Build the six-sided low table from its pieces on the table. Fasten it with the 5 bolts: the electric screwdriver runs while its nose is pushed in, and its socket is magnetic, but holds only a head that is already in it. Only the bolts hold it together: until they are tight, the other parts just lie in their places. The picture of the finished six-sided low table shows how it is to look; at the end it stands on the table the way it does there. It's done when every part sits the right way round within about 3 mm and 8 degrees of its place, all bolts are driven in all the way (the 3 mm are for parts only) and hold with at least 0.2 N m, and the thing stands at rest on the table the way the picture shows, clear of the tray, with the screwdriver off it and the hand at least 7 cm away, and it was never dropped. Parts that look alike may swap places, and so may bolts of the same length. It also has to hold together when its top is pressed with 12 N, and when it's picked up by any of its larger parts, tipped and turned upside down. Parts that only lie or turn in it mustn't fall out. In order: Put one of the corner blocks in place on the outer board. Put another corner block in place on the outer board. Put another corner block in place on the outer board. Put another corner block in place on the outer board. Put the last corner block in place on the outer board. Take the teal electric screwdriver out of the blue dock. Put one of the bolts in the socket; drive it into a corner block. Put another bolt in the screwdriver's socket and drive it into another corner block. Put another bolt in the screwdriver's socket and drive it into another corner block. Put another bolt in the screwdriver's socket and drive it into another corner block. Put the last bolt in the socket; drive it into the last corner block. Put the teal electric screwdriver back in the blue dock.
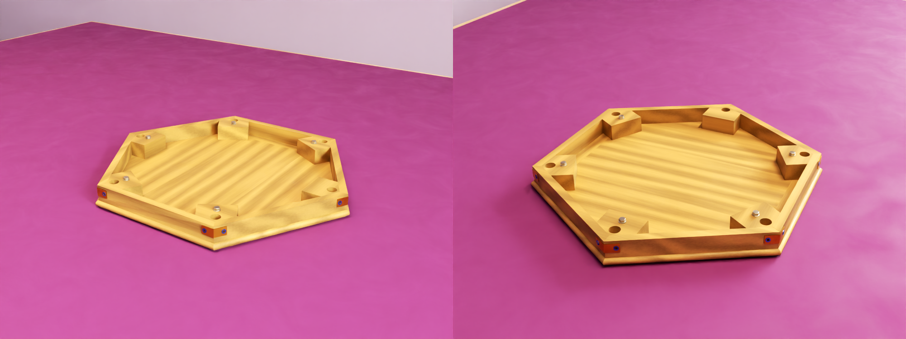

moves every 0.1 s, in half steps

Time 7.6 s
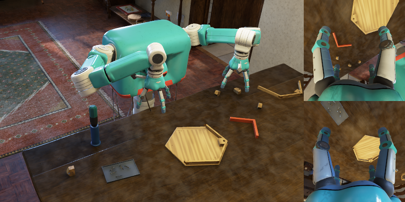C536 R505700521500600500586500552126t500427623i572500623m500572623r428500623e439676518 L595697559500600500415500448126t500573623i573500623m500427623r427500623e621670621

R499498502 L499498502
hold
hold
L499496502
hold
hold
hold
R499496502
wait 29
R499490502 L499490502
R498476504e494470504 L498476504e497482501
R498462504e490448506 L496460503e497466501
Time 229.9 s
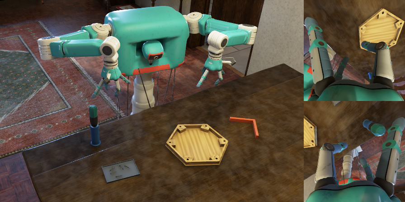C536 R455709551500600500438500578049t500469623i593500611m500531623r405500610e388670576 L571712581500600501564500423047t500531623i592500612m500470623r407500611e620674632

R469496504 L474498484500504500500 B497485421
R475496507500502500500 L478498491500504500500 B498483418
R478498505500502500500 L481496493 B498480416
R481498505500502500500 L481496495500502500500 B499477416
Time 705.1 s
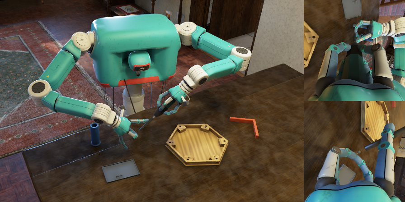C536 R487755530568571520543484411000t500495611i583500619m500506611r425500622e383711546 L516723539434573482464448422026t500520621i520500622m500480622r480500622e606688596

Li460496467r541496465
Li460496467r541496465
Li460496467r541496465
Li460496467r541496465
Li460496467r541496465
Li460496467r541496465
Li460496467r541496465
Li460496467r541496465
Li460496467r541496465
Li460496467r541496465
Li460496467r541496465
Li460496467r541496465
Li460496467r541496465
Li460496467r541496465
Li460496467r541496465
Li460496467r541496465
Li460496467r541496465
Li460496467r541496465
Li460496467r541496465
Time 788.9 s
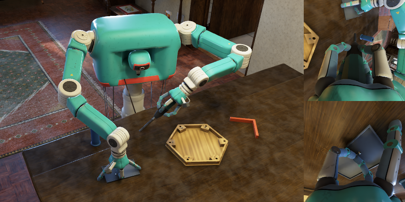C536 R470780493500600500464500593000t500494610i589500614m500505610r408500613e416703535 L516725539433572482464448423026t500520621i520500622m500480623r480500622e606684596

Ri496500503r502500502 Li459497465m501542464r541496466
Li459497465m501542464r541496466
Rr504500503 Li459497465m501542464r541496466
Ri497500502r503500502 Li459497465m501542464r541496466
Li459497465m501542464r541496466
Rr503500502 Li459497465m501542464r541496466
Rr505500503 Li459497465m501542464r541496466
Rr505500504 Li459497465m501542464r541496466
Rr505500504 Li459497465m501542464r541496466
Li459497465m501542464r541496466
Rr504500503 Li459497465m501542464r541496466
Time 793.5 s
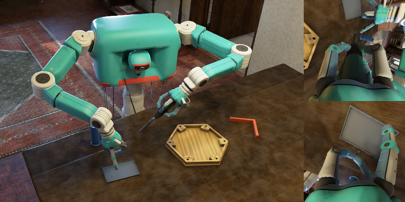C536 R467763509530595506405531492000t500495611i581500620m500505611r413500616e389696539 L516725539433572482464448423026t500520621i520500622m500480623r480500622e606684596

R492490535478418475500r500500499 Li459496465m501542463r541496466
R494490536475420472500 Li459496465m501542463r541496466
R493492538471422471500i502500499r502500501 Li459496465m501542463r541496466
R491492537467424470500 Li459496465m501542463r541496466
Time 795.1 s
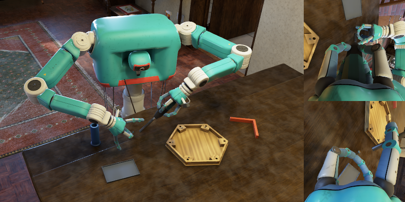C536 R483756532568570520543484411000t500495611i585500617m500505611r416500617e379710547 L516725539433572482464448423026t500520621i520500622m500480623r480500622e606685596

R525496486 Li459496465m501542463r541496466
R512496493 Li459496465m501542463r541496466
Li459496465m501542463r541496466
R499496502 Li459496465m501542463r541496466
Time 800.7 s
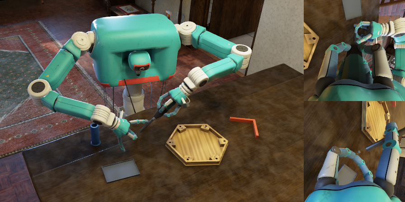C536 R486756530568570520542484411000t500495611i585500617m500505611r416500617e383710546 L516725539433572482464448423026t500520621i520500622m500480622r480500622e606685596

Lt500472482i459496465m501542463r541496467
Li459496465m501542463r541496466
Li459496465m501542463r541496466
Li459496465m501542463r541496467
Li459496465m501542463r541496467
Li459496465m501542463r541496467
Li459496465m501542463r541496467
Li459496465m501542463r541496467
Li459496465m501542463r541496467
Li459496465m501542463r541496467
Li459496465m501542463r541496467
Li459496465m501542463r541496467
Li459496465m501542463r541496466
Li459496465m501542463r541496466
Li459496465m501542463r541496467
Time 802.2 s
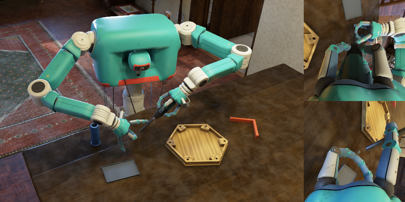C536 R486756530568570520542484411000t500495611i585500617m500505611r416500617e383710546 L516725539433572482464448423026t500520621i520500622m500480622r480500622e606685596

Li459496465m501542463r541496467
Li459496465m501542463r541496467
Li459496465m501542463r541496466
Li459496465m501542463r541496466
Li459496465m501542463r541496466
Li459496465m501542463r541496467
Li459496465m501542463r541496467
Li459496465m501542463r541496466
Li459496465m501542463r541496466
Li459496465m501542463r541496466
Li459496465m501542463r541496467
Li459496465m501542463r541496467
Li459496465m501542463r541496466
Li459496465m501542463r541496466
Li459496465m501542463r541496466
Li459496465m501542463r541496466
Rr499500500 Li459496465m501542463r541496466
Li459496465m501542463r541496466
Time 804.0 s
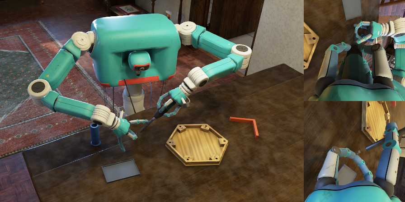C536 R486756530568570520542484411000t500495611i585500617m500505611r415500617e383710546 L516725539433572482464448423026t500520621i520500622m500480622r480500622e606685596

Li459496465m501542463r541496466
Rr499500499 Li459496465m501542463r541496466
Rr498500499 Li459496465m501542463r541496466
Li459496465m501542463r541496466
Rr500500499 Li459496465m501542463r541496466
Rr498500499 Li459496465m501542463r541496466
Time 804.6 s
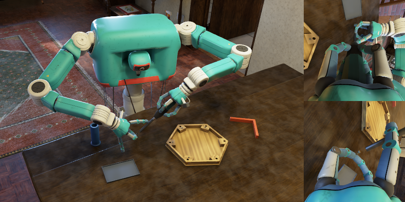C536 R486756530568570520542484411000t500495611i585500617m500505611r412500616e383710546 L516725539433572482464448423026t500520621i520500622m500480622r480500622e606685596

Li459496465m501542463r541496466
Rr501500501 Li459496465m501542463r541496466
Rr501500501 Li459496465m501542463r541496466
Li459496465m501542463r541496466
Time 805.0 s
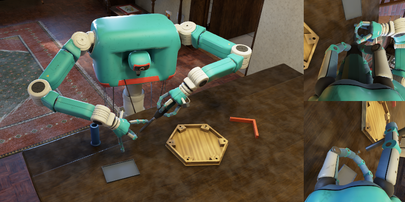C536 R486756530568570520542484411000t500495611i585500617m500505611r412500616e383710546 L516725539433572482464448423026t500520621i520500622m500480622r480500622e606685596

Rr499500499 Li459496465m501542463r541496466
Rr498500498 Li459496465m501542463r541496466
Li459496465m501542463r541496466
Li459496465m501542463r541496466
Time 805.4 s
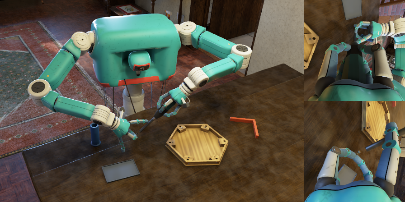C536 R486756530568570520542484411000t500495611i585500617m500505611r414500617e383710546 L516725539433572482464448423026t500520621i520500622m500480622r480500622e606685596

Li459496465m501542463r541496466
Li459496465m501542463r541496466
Li459496465m501542463r541496466
Li459496465m501542463r541496466
Li459496465m501542463r541496466
Li459496465m501542463r541496466
Li459496465m501542463r541496466
Li459496465m501542463r541496466
Li459496465m501542463r541496466
Li459496465m501542463r541496466
Li459496465m501542463r541496466
Li459496465m501542463r541496466
Li459496465m501542463r541496466
Li459496465m501542463r541496466
Li459496465m501542463r541496466
Li459496465m501542463r541496466
Li459496465m501542463r541496466
Li459496465m501542463r541496466
Li459496465m501542463r541496466
Li459496465m501542463r541496466
Li459496465m501542463r541496466
Li459496465m501542463r541496466
Li459496465m501542463r541496466
Li459496465m501542463r541496466
Li459496465m501542463r541496467
Li459496465m501542463r541496467
Li459496465m501542463r541496466
Li459496465m501542463r541496466
Li459496465m501542463r541496466
Li459496465m501542463r541496466
Li459496465m501542463r541496467
Li459496465m501542462r541496466
Li459496465m501542462r541496466
Li459496465m501542463r541496466
Li459496465m501542463r541496466
Li459496465m501542463r541496466
Li459496465m501542463r541496466
Li459496465m501542463r541496466
Li459496465m501542463r541496466
Li459496465m501542463r541496466
Li459496465m501542463r541496466
Li459496465m501542463r541496466
Li459496465m501542463r541496466
Li459496465m501542463r541496466
Li459496465m501542463r541496466
Li459496465m501542463r541496466
Li459496465m501542463r541496466
Li459496465m501542463r541496466
Li459496465m501542463r541496466
Li459496465m501542463r541496466
Li459496465m501542463r541496466
Li459496465m501542463r541496466
Li459496465m501542463r541496466
Li459496465m501542463r541496466
Li459496465m501542463r541496466
Li459496465m501542463r541496466
Li459496465m501542463r541496466
Li459496465m501542463r541496466
Li459496465m501542463r541496466
Li459496465m501542463r541496466
Li459496465m501542463r541496466
Li459496465m501542463r541496466
Li459496465m501542463r541496466
Li459496465m501542463r541496466
Li459496465m501542463r541496466
Li459496465m501542463r541496466
Li459496465m501542463r541496466
Li459496465m501542463r541496466
Li459496465m501542463r541496466
Li459496465m501542463r541496466
Li459496465m501542463r541496466
Li459496465m501542463r541496466
Li459496465m501542463r541496466
Li459496465m501542463r541496466
Li459496465m501542463r541496466
Li459496465m501542463r541496466
Li459496465m501542463r541496466
Li459496465m501542463r541496466
Li459496465m501542463r541496466
Li459496465m501542463r541496466
Li459496465m501542463r541496466
Li459496465m501542463r541496466
Li459496465m501542463r541496466
Li459496465m501542463r541496466
Li459496465m501542463r541496466
Li459496465m501542463r541496466
Li459496465m501542463r541496466
Li459496465m501542463r541496466
Li459496465m501542463r541496466
Lt500473482i459496465m501542463r541496466
Li459496465m501542463r541496466
Li459496465m501542462r541496466
Li459496465m501542462r541496466
Li459496465m501542462r541496466
Li459496465m501542463r541496466
Li459496465m501542463r541496466
Li459496465m501542463r541496466
Li459496465m501542462r541496466
Li459496465m501542462r541496466
Li459496465m501542463r541496466
Li459496465m501542463r541496466
Li459496465m501542463r541496466
Li459496465m501542462r541496466
Li459496465m501542462r541496466
Li459496465m501542463r541496466
Li459496465m501542463r541496466
Li459496465m501542463r541496466
Li459496465m501542462r541496466
Li459496465m501542462r541496466
Li459496465m501542463r541496466
Li459496465m501542463r541496466
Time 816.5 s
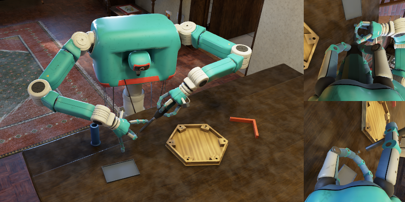C536 R486756530568570520542484411000t500495611i585500617m500505611r413500616e383710546 L516725539433572482464448423026t500520621i520500622m500480622r480500622e606685596

L495496503i459496465m501542463r541496466
L489500503i459496465m501542462r541496466
L487502502i459496465m501542462r541496466
R499494502 L491502502i459496465m501542463r541496466
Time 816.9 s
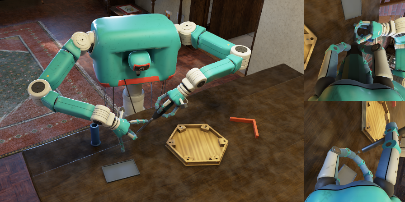C536 R486756530568570520542484411000t500495611i585500617m500505611r412500616e383710546 L514726539433572482464448423026t500520621i520500622m500480622r480500622e605685595

L496502501i459496465m501542463r541496466
L496500501i459496465m501542463r541496466
L495498503488512497500i459496465m501542462r541496466
L496496505473528492500i459496465m501542462r541496466
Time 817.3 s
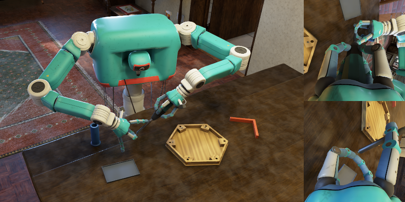C536 R486756530568571520542484411000t500495611i585500617m500505611r412500616e383710546 L513727538433572482461445426026t500520621i520500622m500480622r480500622e605686594

L498494506464538489500i459496465m501542463r541496466
L498494506458544488500i459496465m501542463r541496466
L498496506454548487500i459496465m501542463r541496466
L500498506452550486500i459496465m501542463r541496466
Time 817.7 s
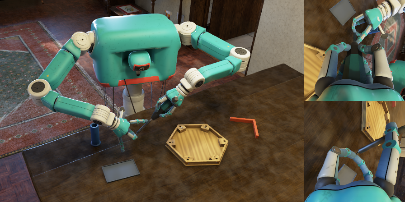C536 R486756530568571520542484411000t500495611i585500617m500505611r412500615e383710546 L513727539434572481434432468026t500520621i519500622m500480622r480500622e605688594

R499496502 L498498506452550486500i459496465m501542463r541496466
L496496505452552486500i459496465m501542463r541496466
L496494505454550487500i459496465m501542463r541496466
Rt500504497m500495497 L499494504455546489500i459496465m501542463r541496466
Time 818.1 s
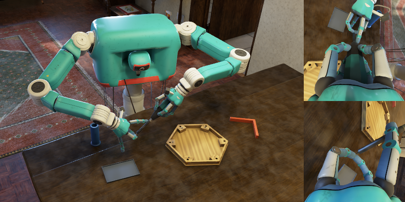C536 R486756530568570520543484411000t500495611i585500617m500505611r412500615e383710546 L512727540434572480425437520026t500520621i519500622m500480622r480500623e605690595

Ri498500501m500495496r499500499 L501494502484516497500i459496466m501542463r541496466
Ri499500500m500496497 L502494501523476507500i460496465m501542463r541496465e501490498
L500494500546452513500i460496465m501542463r541496465
Ri501500499r497500498 L500494500554446516500i459496465m501542463r541496465
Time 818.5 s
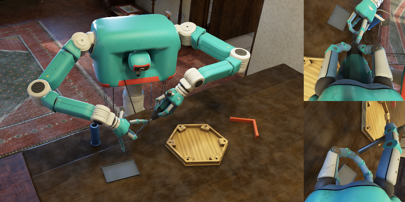C536 R486756530568570520542484411000t500495611i583500618m500505611r414500617e383711545 L512728540434572480427431494026t500520621i519500622m500480622r480500622e605689595

L502494501556444516500i460496465m501542463r541496465
Ri501500500 L500494500558442517500i460496465m501542463r541496465
L500494500556444514500i460496466m501542463r541496466
Rm500494496 L499494502550448513500i460496466m501542463r541496466
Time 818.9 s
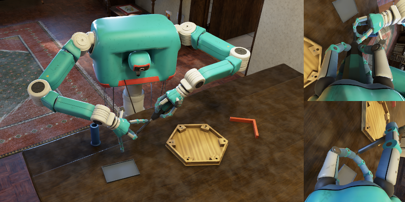C536 R486756530568570520542484411000t500495611i585500617m500505611r410500614e383711545 L513727539433572482450439438026t500520621i519500622m500480622r480500622e605687594

Rm500495497 L499496502521478506500i459496466m501542463r541496466
L499496502483518495500i459496466m501542463r541496466
Ri498500501m500494496r501500500 L499496502462540489500i459496466m501542463r541496466
Rt500505496m500493495r502500501 L497496503458544488500i459496465m501542463r541496465
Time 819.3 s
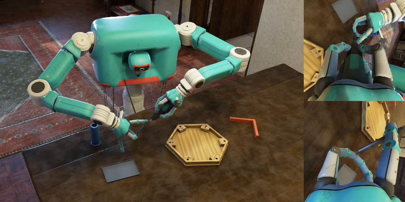C536 R486756530568571520542484411000t500495611i584500618m500505611r411500615e383711545 L513728539433572482441434454026t500520621i519500622m500480622r480500622e605688594

Rt500504498i498500501m500495497 L498496501483518495500i460496465m501542463r541496465
Rr503500502 L499496502515484504500i460496466m501542463r541496465
Rt500504497i501500500r504500502 L499496502523476507500i460496466m501542463r541496465
Ri502500499m500495496 Li460496466m501542463r541496465
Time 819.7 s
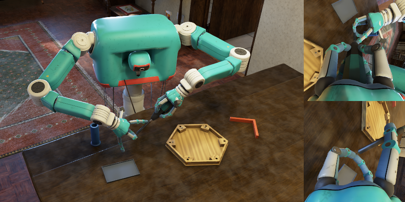C536 R486756530568571520542484411000t500495611i583500618m500505611r414500616e383711545 L512728539433572482444435448026t500520621i519500622m500480622r480500622e605688594

Rr501500501 Li460496466m501542463r541496465
Ri501500499 Li460496466m501542463r541496465
Li460496466m501542463r541496465
Li460496466m501542463r541496465
Rr499500499 Li460496466m501542463r541496465
Li460496466m501542463r541496465
Li460496466m501542463r541496465
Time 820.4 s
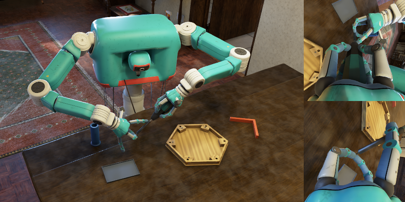C536 R486756530568570520542484411000t500495611i585500617m500505611r414500617e383711545 L512728539433572482445436447026t500520621i519500622m500480622r480500622e605688594

Rr501500500 Li460496466m501542463r541496465
Rr501500500 Li460496466m501542463r541496465
Li460496466m501542463r541496465
Li460496466m501542463r541496465
Li460496466m501542463r541496465
Li460496466m501542463r541496465
Li460496466m501542463r541496465
Li460496466m501542463r541496465
Li460496466m501542463r541496465
Li460496466m501542463r541496465
Li460496466m501542463r541496465
Li460496466m501542463r541496465
Li460496466m501542463r541496465
Li460496466m501542463r541496465
Li460496466m501542463r541496465
Li460496466m501542463r541496465
Li460496466m501542463r541496465
Li460496466m501542463r541496465
Li460496466m501542463r541496465
Li460496466m501542463r541496465
Li460496466m501542463r541496465
Li460496466m501542463r541496465
Li460496466m501542463r541496465
Li460496466m501542463r541496465
Li460496466m501542463r541496465
Li460496466m501542463r541496464
Li460496466m501542463r541496464
Li460496466m501542463r541496464
Li460496466m501542463r541496464
Li460496466m501542463r541496464
Li460496466m501542463r541496464
Li460496466m501542463r541496464
Li460496466m501542463r541496464
Li460496466r541496464
Li460496466r541496464
Li460496466r541496464
Li460496466r541496464
Li460496466r541496464
Li460496466r541496464
Li460496466r541496464
Li460496466r541496464
Li460496466r541496464
Li460496466r541496464
Li460496467r541496464
Li460496467r541496464
Li460496467r541496464
Li460496467r541496464
Li460496467r541496464
Li460496467r541496464
Li460496467r541496464
Li460496467r541496464
Li460496467r541496464
Li460496467r541496464
Li460496467r541496464
Li460496467r541496464
Li460496467r541496464
Li460496467r541496464
Rt500503497 Li460496467r541496464
Li460496467r541496464
Li460496467r541496464
Li460496467r541496464
Li460496467r541496464
Li460496467r541496464
Li460496467r541496464
Li460496467r541496464
Li460496467r541496464
Li460496467r541496464
Li460496467r541496464
Li460496467r541496464
Li460496467r541496464
Li460496467r541496464
Li460496467r541496464
Li460496467r541496464
Li460496467r541496464
Li460496467r541496464
Li460496467r541496464
Li460496467r541496464
Li460496467r541496464
Li460496467r541496464
Li460496467r541496464
Li460496467r541496464
Li460496467r541496464
Li460496468r541496464
Li460496468r541496464
Li460496468r541496464
Li460496468r541496464
Li460496468r541496464
Li460496468r541496464
Li460496468r541496464
Li460496468r541496464
Li460496468r541496464
Li460496468r541496464
Li460496468r541496464
Li460496468r541496464
Li460496468r541496464
R499496502502502501500i502500499r498500499 Li460496468r541496464
R499496502508506502500i504500498r496500498 L498496499i460496468r541496464
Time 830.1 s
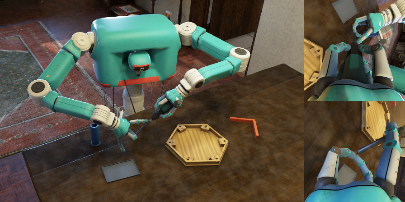C536 R486756530568570520542484411000t500495611i585500617m500505611r415500616e383711545 L512728539433572482445436447026t500520621i519500622m500480622r480500622e605688594

R499496502510510503500i504500497r495500497 Li460496468r541496464
R499496502510512503500i503500498 L499496502i460496468r541496464
R499496502508508502500i504500497 L499496504i460496468r541496464
Rt500503498i503500498 Li460496468r541496464
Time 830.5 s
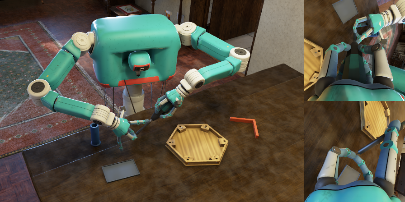C536 R486756530568570520536492407000t500495611i589500614m500505611r410500614e383710545 L512728539433572482445436447026t500520621i520500622m500480622r480500622e604688594

Rt500502499i501500499m500497498 Li460496468r541496464
Rt500499500i499500501m500501500r501500500 Li460496468r541496464
Rt500498500i499500501m500502500 Li460496468r541496464
Rt500496500m500503500 Li460496468r541496464
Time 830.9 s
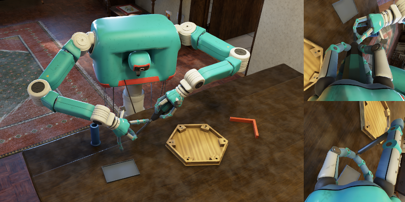C536 R486756530568570520536492407000t500494611i591500613m500506612r411500614e383710545 L512728539433572482445436447026t500520621i520500622m500480622r480500622e604688594

Rt500495500m500504500 Li460496468r541496464
Rt500493500m500508499r498500499 Lt500473483i460496468r541496464
R499498502t500494500i501500499m500507500r495500497 Li460496467r541496463
Ri504500496r494500496 Li460496467r541496463
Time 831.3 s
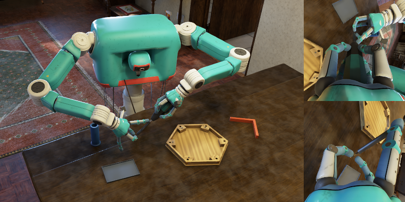C536 R486756530568570520536492407010t500488611i592500613m500511611r410500613e383711545 L512728539433572482445436447026t500520621i520500622m500480622r480500622e604688594

Li460496467r541496463
Rr497500498 Li460496468r541496464
R500496500498500499500i504500496 L501492502i460496468r541496464
R500496500494496498500i505500496r499500499 L505488506i460496468r541496464
